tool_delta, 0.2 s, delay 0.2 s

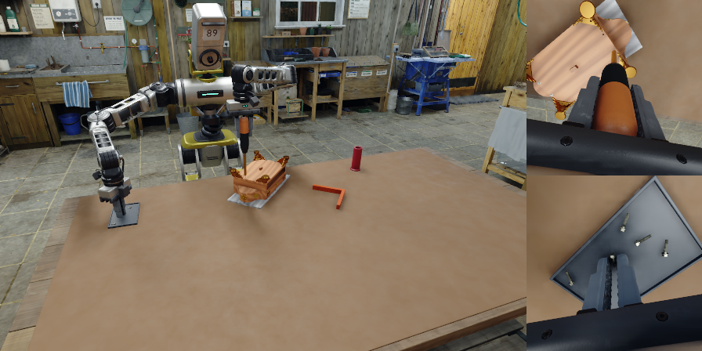R -515 631 996, 0 100 0, 25 0 97, 8. L -71 379 1134, 0 100 0, -96 0 -29, 33. Base. Camera 1407, 0 44 90, 100 0 0

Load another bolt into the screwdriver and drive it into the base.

R500500501500500500492 L501501505500500500467 B500500500
